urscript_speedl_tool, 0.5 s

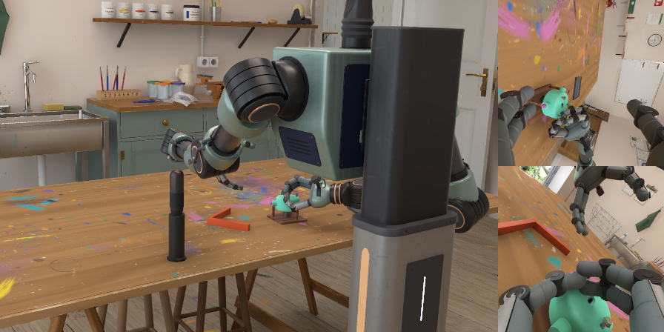R 113 471 1814, -93 12 35, 18 -69 70, 0, tips 0 -4 128, 12 4 129, -12 5 130. L -6 399 1855, 82 35 45, 29 -94 19, 110, tips 0 64 146, 12 -63 147, -12 -63 147. Base. Camera 553, 1 21 98, 100 -3 0

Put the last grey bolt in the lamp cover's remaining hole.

speedl(in_tool([-0.001, 0.002, -0.002, -0.09, 0.09, -0.01]), a=5) # right
rq_move(254) # right
set_thumb([0.000, 0.003, 0.001]) # right
set_index([0.000, 0.000, 0.000]) # right
set_middle([0.000, 0.000, 0.000]) # right
speedl(in_tool([0.000, 0.000, 0.000, 0.00, 0.00, 0.00]), a=5) # left
rq_move(33) # left
set_thumb([0.000, 0.000, 0.000]) # left
set_index([0.000, 0.000, 0.000]) # left
set_middle([0.000, 0.000, 0.000]) # left
set_base([0.000, 0.000, 0.000])
